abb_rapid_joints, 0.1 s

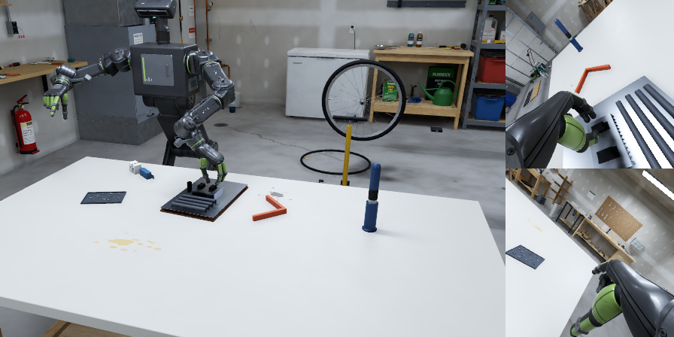R joints 43 62 -37 122 45 -60 37, 520 -239 1018, 33 9 -94, 91 24 34, 72, tips 15 -12 123, 15 106 123, 6 43 75, -10 40 66, -21 39 59. L joints 74 38 -89 52 49 -87 110, 583 458 839, -2 1 -100, 0 -100 -1, 22, tips 15 -28 124, 24 -65 125, 6 -65 125, -10 -41 62, -21 -40 56. Torso joints 428. Base. Camera 2001 1032 1476, -89 -27 -36, -29 96 0
T_ROB_R: MoveAbsJ [43.0,61.5,-37.3,121.9,44.8,-60.3,37.0], vmax, fine, tool0;
T_ROB_R: g_MoveTo 71.9;
T_ROB_R: Set_thumb [15.1,-12.4,122.9];
T_ROB_R: Set_index [15.0,105.7,123.4];
T_ROB_R: Set_middle [5.9,43.3,74.6];
T_ROB_R: Set_ring [-9.8,40.0,65.8];
T_ROB_R: Set_little [-21.3,39.3,59.4];
T_ROB_L: MoveAbsJ [73.6,38.3,-89.1,51.9,49.2,-87.5,109.9], vmax, fine, tool0;
T_ROB_L: g_MoveTo 21.6;
T_ROB_L: Set_thumb [14.8,-28.0,123.9];
T_ROB_L: Set_index [23.6,-64.7,125.2];
T_ROB_L: Set_middle [6.3,-64.5,124.7];
T_ROB_L: Set_ring [-9.9,-41.1,62.3];
T_ROB_L: Set_little [-21.3,-40.4,56.0];
Set_torso [428.1];
Set_base [0.0,0.0,0.0];

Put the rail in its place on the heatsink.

T_ROB_R: MoveAbsJ [43.2,61.5,-37.3,121.9,44.9,-60.4,37.0], vmax, fine, tool0;
T_ROB_R: g_MoveTo 72.3;
T_ROB_R: Set_thumb [14.8,-12.5,123.2];
T_ROB_R: Set_index [15.0,106.2,123.5];
T_ROB_R: Set_middle [5.9,43.2,74.5];
T_ROB_R: Set_ring [-9.9,40.3,65.8];
T_ROB_R: Set_little [-21.2,39.1,58.9];
T_ROB_L: MoveAbsJ [76.5,39.4,-91.3,54.0,51.3,-89.0,110.0], vmax, fine, tool0;
T_ROB_L: g_MoveTo 21.5;
T_ROB_L: Set_thumb [14.7,-28.2,123.9];
T_ROB_L: Set_index [23.6,-64.8,125.2];
T_ROB_L: Set_middle [6.2,-64.6,124.7];
T_ROB_L: Set_ring [-9.9,-40.3,65.9];
T_ROB_L: Set_little [-21.3,-39.4,59.0];
Set_torso [427.0];
Set_base [0.0,-0.2,0.0];
